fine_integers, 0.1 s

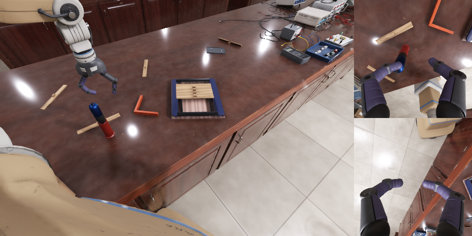R 415 -366 367, 0 0 -100, 17 99 0, 39, tips 0 -28 130, 0 27 131. L 369 521 231, 0 0 -100, 64 -77 0, 56, tips 0 42 144, 0 -30 132. Base. Head 28 50. Camera 87 37 649, 56 30 -77, 47 -88 0
41457,-36604,36728,-2641,-31304,-26,3861,0,-2801,13021,0,2720,13066,36948,52084,23118,29498,10731,-67,5605,0,4249,14399,0,-3016,13197,0,0,0,4892,8739

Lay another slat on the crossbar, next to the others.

41444,-36614,36727,-2641,-31304,-28,3866,0,-2823,13015,0,2720,13059,36164,54746,19447,29008,12009,52,4151,0,3349,13300,0,-2336,13074,-10,1,-6,4890,8739
